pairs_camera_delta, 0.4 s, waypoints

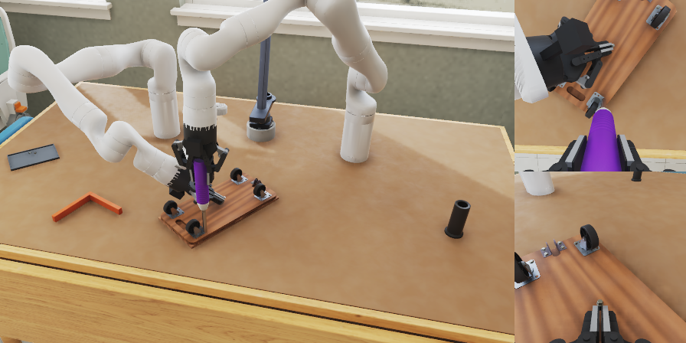R -116 72 1333, 76 48 45, 12 57 -81, 2. L -136 5 1149, -5 83 56, 97 17 -15, 35. Camera 868, 0 -82 -57

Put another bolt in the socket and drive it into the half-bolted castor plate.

R: position x=+0 y=+5 z=+4 rotation rx=+0.0 ry=+0.0 rz=+0.1 grip=-2 | L: position x=+0 y=+4 z=+3 rotation rx=-0.1 ry=-0.1 rz=+0.3 grip=-9
